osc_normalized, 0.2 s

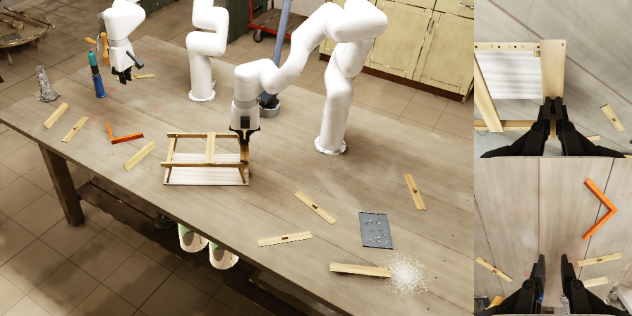R 370 -480 200, 0 0 -100, 100 7 0, 24. L 382 122 156, 0 0 -100, -56 83 0, 7. Camera 1419 793 1126, -63 -42 -65, -56 83 0

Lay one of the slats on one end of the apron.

[0.000, 0.000, 0.000, 0.000, 0.000, 0.000, 0.46, 0.004, 0.002, -0.019, 0.000, 0.000, 0.000, 0.99]
